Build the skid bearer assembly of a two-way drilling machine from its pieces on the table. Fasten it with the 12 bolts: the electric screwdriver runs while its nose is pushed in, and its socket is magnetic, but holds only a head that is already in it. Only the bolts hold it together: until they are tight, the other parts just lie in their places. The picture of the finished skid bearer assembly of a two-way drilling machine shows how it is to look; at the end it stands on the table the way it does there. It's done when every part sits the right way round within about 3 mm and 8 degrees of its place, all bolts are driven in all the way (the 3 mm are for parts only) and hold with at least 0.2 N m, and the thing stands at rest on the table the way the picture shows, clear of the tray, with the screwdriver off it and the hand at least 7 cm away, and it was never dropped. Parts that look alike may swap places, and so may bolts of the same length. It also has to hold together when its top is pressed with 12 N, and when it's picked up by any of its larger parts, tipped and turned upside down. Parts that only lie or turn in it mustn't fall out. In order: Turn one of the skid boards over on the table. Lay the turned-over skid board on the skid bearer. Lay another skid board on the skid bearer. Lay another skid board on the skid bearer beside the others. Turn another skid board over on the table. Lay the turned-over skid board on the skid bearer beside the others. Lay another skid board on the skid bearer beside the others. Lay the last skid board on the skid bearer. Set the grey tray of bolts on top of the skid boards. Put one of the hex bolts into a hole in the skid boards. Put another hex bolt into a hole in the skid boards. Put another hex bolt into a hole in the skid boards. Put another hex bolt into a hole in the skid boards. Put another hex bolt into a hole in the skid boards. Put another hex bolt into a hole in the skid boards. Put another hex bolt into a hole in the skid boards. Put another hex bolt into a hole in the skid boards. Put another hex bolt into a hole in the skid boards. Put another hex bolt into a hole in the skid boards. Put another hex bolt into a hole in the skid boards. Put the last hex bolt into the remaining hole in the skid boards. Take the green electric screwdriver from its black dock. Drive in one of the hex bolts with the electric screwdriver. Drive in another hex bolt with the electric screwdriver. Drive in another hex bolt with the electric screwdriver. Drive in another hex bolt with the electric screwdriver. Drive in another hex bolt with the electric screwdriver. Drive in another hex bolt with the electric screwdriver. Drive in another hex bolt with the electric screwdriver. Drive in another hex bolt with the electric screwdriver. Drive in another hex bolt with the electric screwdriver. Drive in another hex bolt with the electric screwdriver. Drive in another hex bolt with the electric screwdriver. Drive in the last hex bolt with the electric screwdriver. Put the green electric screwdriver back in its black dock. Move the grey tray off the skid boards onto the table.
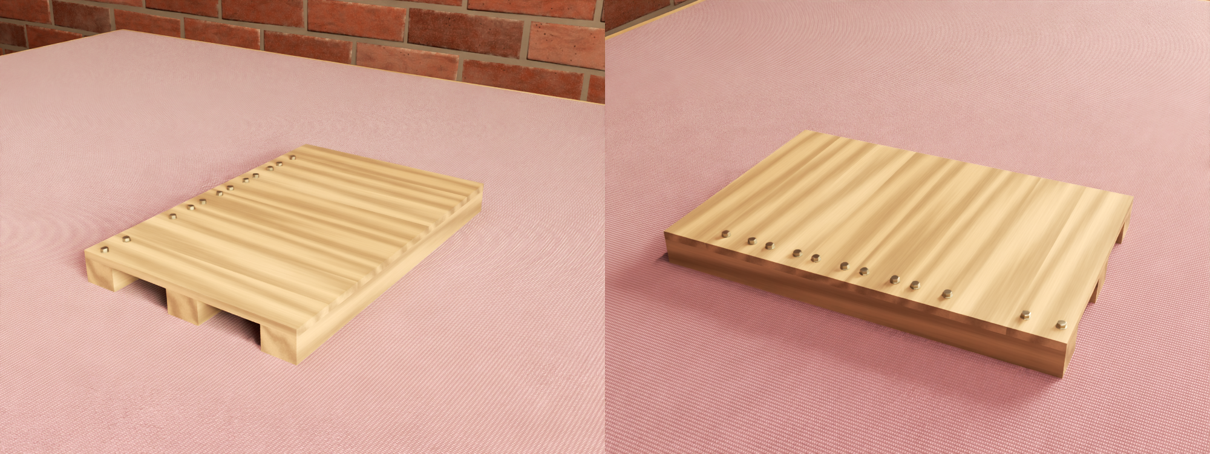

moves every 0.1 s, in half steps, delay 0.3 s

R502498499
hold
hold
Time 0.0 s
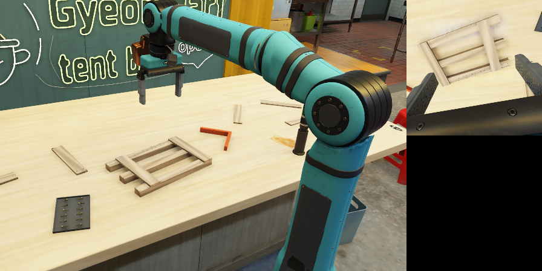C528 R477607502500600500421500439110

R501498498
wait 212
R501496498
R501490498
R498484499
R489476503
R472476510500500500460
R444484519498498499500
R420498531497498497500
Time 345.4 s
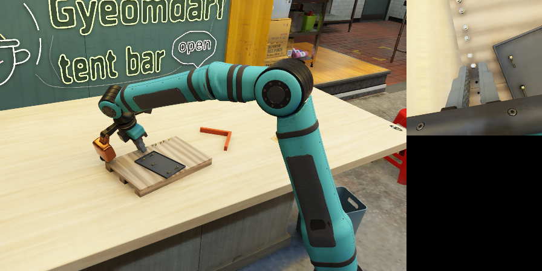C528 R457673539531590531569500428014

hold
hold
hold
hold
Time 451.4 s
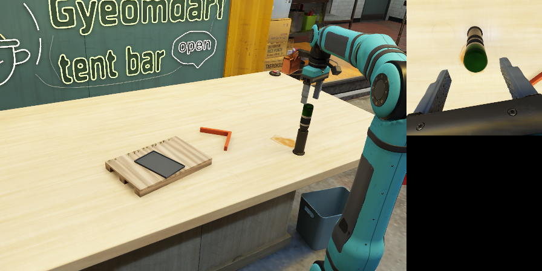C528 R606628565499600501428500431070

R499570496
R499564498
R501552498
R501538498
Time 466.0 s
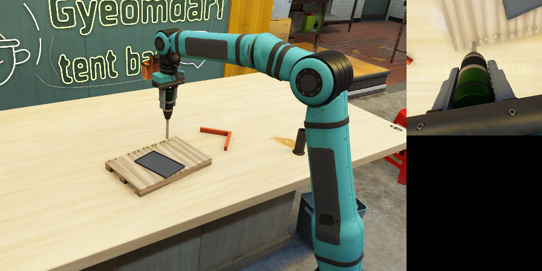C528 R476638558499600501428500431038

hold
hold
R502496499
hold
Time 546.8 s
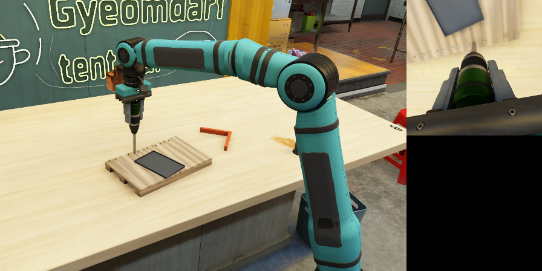C528 R451641533498600501428500431038

hold
hold
R500508500
hold
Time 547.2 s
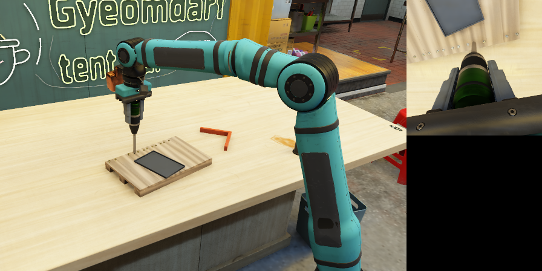C528 R451642533498600501428500431038

R502510501
hold
hold
R502510501
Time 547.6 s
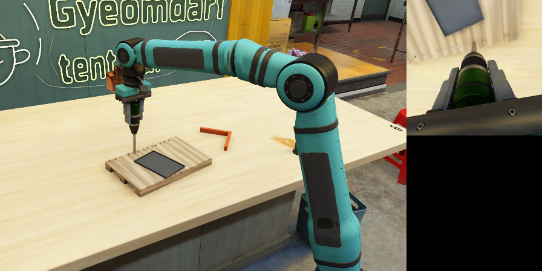C528 R451642533499600501428500431038

hold
hold
hold
hold
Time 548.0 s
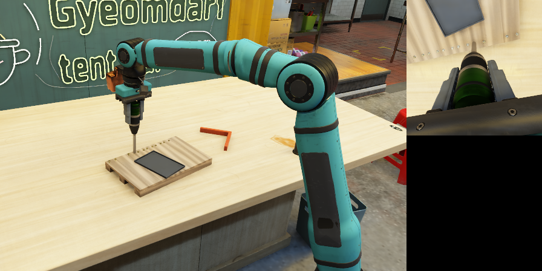C528 R451642533498600501428500431038

hold
hold
hold
hold
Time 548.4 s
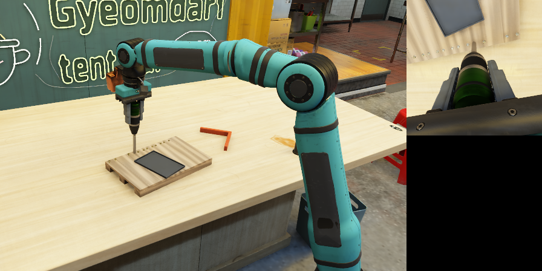C528 R451642533498600501428500431038

hold
hold
hold
hold
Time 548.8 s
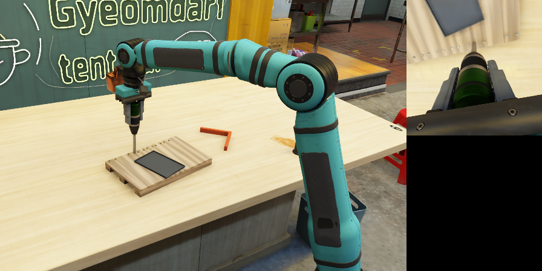C528 R451642533499600501428500431038

hold
hold
hold
hold
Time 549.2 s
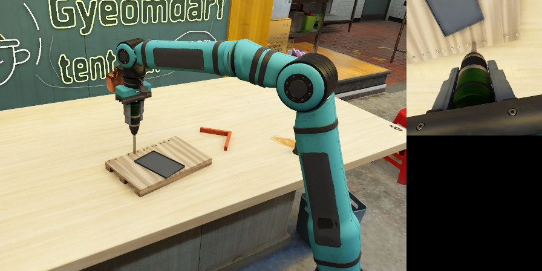C528 R451642533499600501428500431038

hold
hold
hold
hold
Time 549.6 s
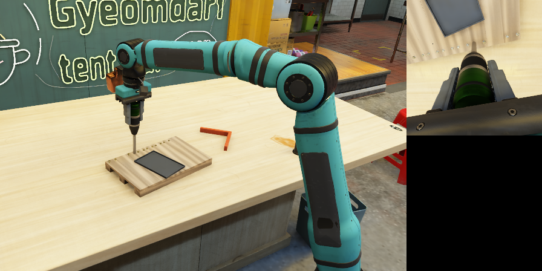C528 R451643533499600501428500431038

hold
hold
hold
hold
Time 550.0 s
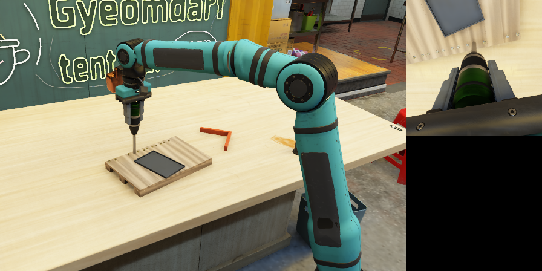C528 R451642533499600501428500431038

hold
R502502499
R500498500
R501490498
R501484498
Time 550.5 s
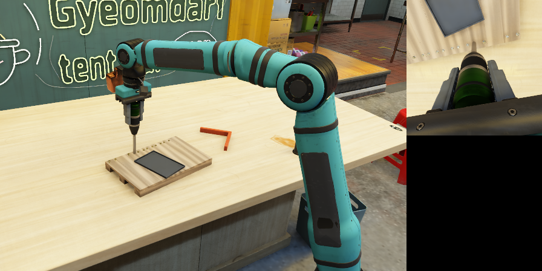C528 R451642533499600501428500431038

R501480496
R497476495
R488474490
R479480487
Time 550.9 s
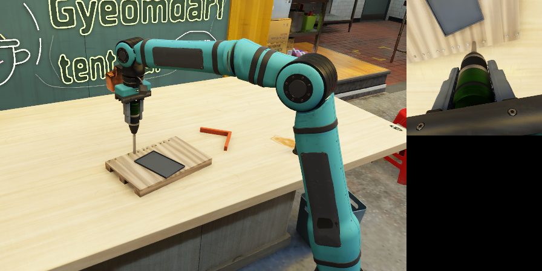C528 R451641533499600501428500431038

R477488487
R479492487
hold
R495492494
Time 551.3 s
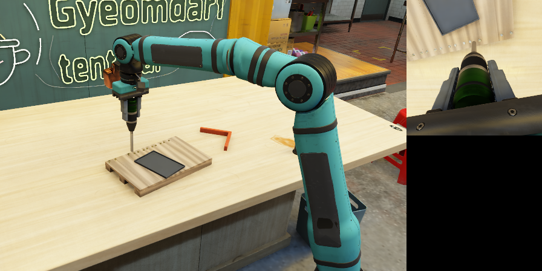C528 R448639531499600501428500431038

hold
hold
hold
hold
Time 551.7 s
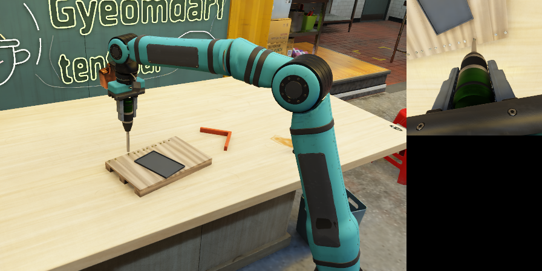C528 R446638530499600501428500431038

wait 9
R503494497
R503496497
R504498495499500498500
R504502495
R503504497
R503504497
R502504499
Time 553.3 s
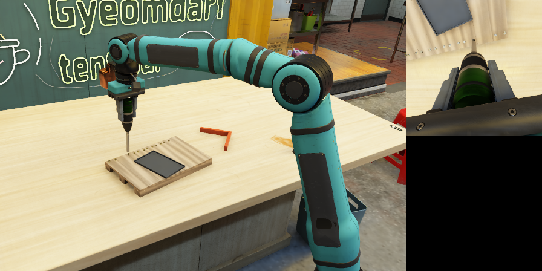C528 R446638530499600501428500431038

R502504499
R502506499
R502512499
R502512499
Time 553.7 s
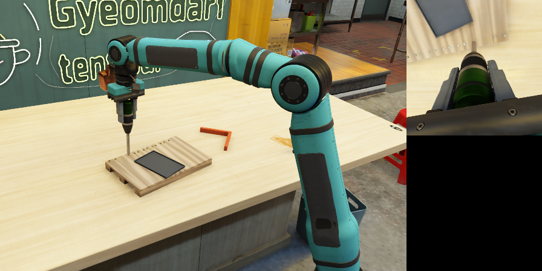C528 R446640529500600500428500431038

R502512499
R501510498
R502508499
hold
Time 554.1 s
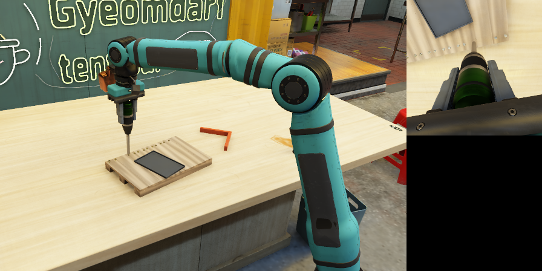C528 R446641529500600501428501431038

hold
R502508501
hold
R502508501
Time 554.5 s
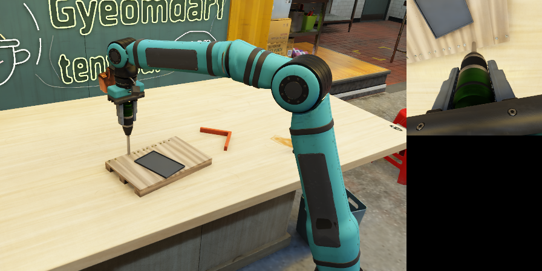C528 R446641529500600501428501431038

hold
R502510499
hold
hold
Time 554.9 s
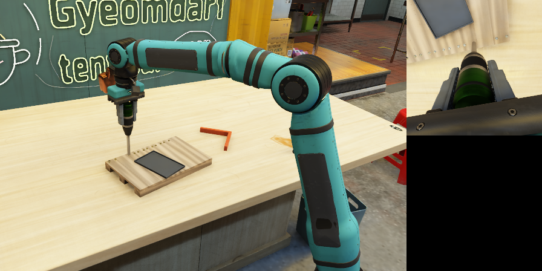C528 R446641529500600501428501431038

R502510501
hold
R502510501
hold
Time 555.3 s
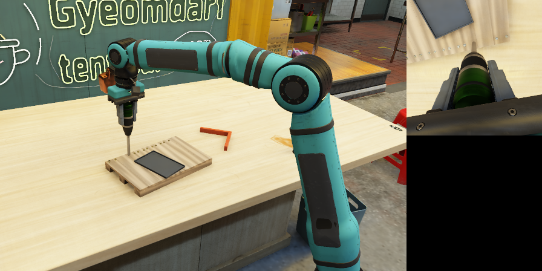C528 R446642529500600501428501431038

hold
hold
hold
hold
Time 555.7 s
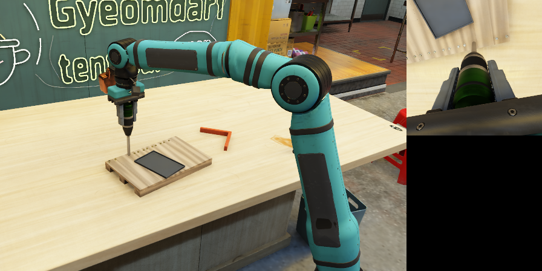C528 R446642529500600501428501431038

hold
hold
hold
hold
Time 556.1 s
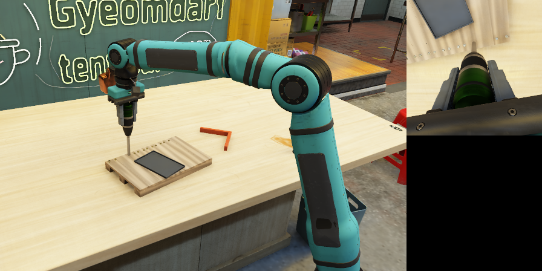C528 R446642529500600501428501431038

hold
hold
hold
hold
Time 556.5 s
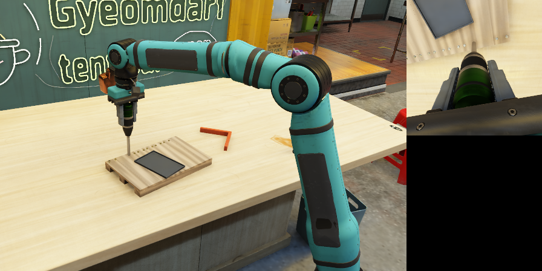C528 R446642529500600501428501431038

hold
hold
hold
hold
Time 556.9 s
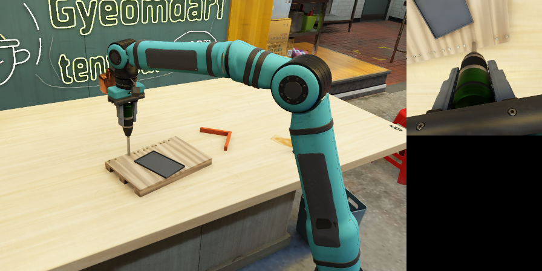C528 R446642529500600501428501431038

hold
hold
hold
hold
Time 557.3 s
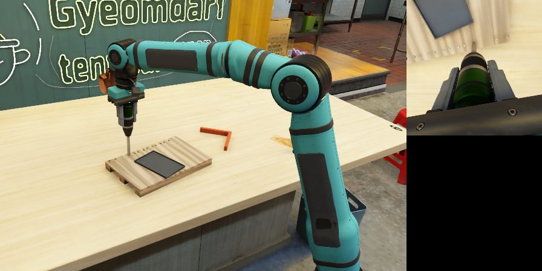C528 R446642529500600501428501431038

hold
hold
hold
hold
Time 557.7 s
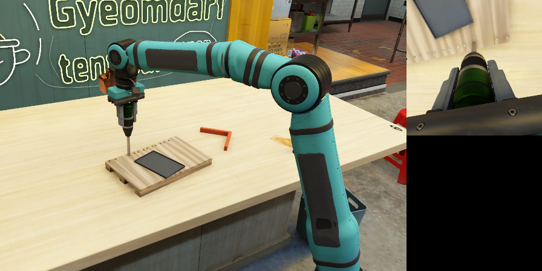C528 R446642529500600501428501431038

hold
hold
hold
R502502499
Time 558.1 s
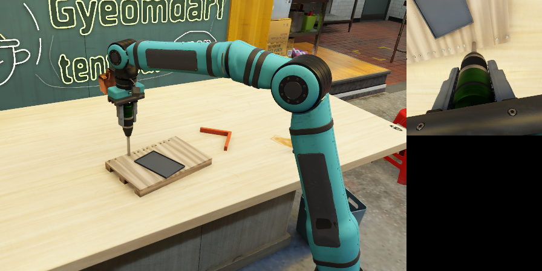C528 R446642529500600501428501431038

R502498499
R502492499
R502484499
R501480496
R500474494
R491472487
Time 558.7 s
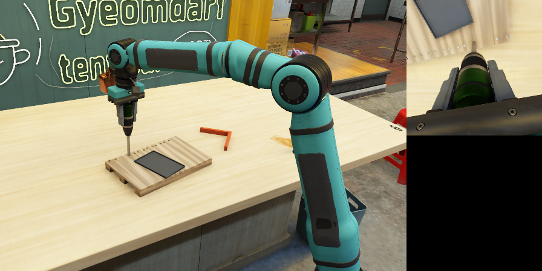C528 R446642529500600501428501431038

R482478482
R471488479
R465492477
R464492473
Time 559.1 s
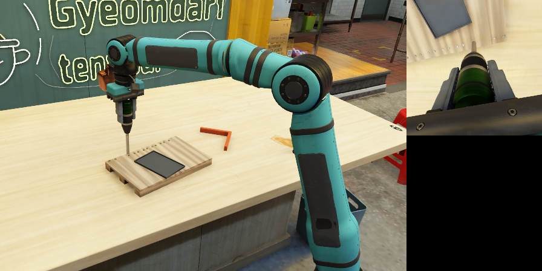C528 R445638527500600501428500431038

R465492471
R472492475
R480492482
R491492489
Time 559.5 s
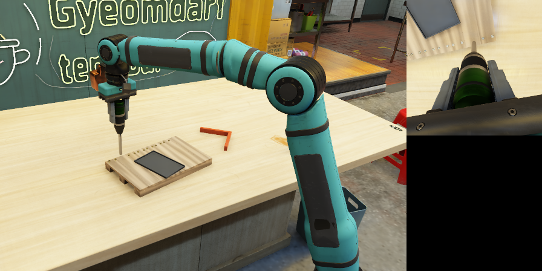C528 R439638523500600501428500431038

hold
hold
hold
hold
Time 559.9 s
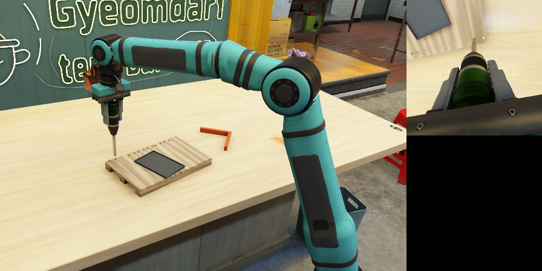C528 R436638521500600501428500431038

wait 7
R502496499
R503496497
R506498495
R506498493
R508500494
R506502495
R505504497
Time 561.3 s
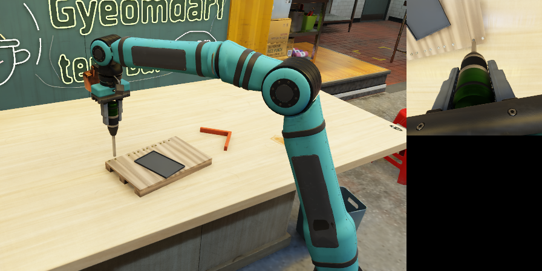C528 R436638520500600501428500431038

R502504499
R504506499
R504506499
R504506499
